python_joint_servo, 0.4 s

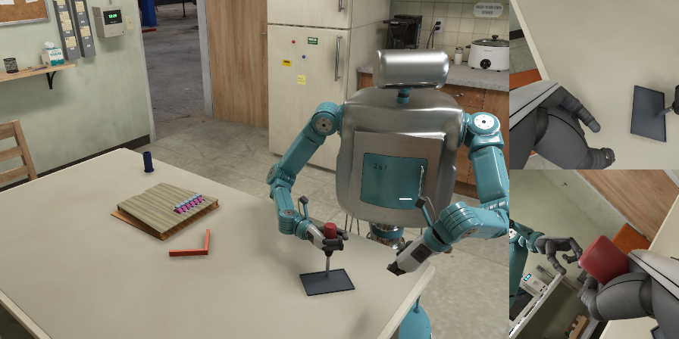R joints 2 35 -16 110 119 -40 5, 399 -96 144, -18 98 2, 98 18 -5, 0, tips 34 65 102, 20 40 66, 6 39 65. L joints 65 12 -37 75 70 -99 34, 510 35 178, -66 -34 -68, -74 44 50, 14, tips 15 -26 124, 15 -68 125, 7 -44 74. Torso joints 268. Base. Camera 1513 8 899, -85 -31 -43, -33 94 -3
right.servo_j([0.027, 0.610, -0.282, 1.914, 2.077, -0.694, 0.079])
right.gripper.move(0.000)
right.move_thumb(0.034, 0.065, 0.102)
right.move_index(0.020, 0.040, 0.066)
right.move_middle(0.006, 0.039, 0.065)
left.servo_j([1.128, 0.218, -0.639, 1.311, 1.219, -1.721, 0.599])
left.gripper.move(0.014)
left.move_thumb(0.015, -0.026, 0.124)
left.move_index(0.015, -0.068, 0.125)
left.move_middle(0.007, -0.044, 0.074)
torso.move(0.268)
base.move(0.000, 0.000, 0.000)

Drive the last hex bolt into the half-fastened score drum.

right.servo_j([0.175, 0.631, -0.354, 1.792, 2.144, -0.983, 0.055])
right.move_thumb(0.034, 0.066, 0.102)
right.move_index(0.022, 0.048, 0.058)
right.move_middle(0.006, 0.047, 0.057)
left.move_thumb(0.015, -0.027, 0.124)
left.move_middle(0.006, -0.044, 0.074)
